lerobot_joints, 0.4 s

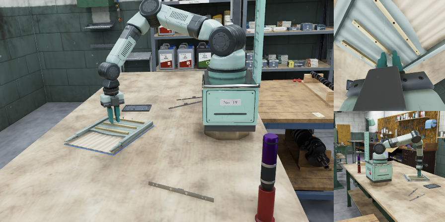R joints 29 68 42 98 -65 43 -78, 497 -22 804, 0 0 -100, 81 59 0, 19. Camera 81 1213 1284, 13 -93 -33, -99 -12 -5
{"j1.pos": 28.7, "j2.pos": 67.6, "j3.pos": 42.4, "j4.pos": 98.0, "j5.pos": -65.3, "j6.pos": 43.1, "j7.pos": -78.0, "grip.pos": 20}

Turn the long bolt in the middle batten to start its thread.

{"j1.pos": 31.6, "j2.pos": 70.5, "j3.pos": 47.2, "j4.pos": 97.9, "j5.pos": -70.3, "j6.pos": 47.2, "j7.pos": -113.1, "grip.pos": 20}
